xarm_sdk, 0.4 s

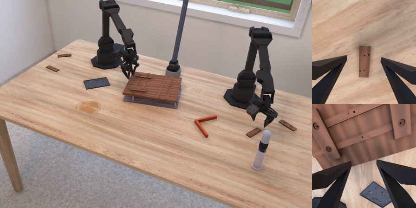R 280 -168 94, -1 -1 -100, 100 -3 -1, 48. L 319 606 55, -3 1 -100, 48 87 0, 66. Camera 1721 614 1085, -74 -31 -59, -42 91 4
right.set_servo_cartesian([279.7, -168.4, 94.5, -179.4, 0.6, 88.3])
right.set_gripper_position(623)
left.set_servo_cartesian([319.1, 606.2, 55.1, -179.9, -1.6, 151.0])
left.set_gripper_position(850)

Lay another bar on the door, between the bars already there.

right.set_servo_cartesian([341.2, -235.5, 91.0, -179.6, 0.5, 72.9])
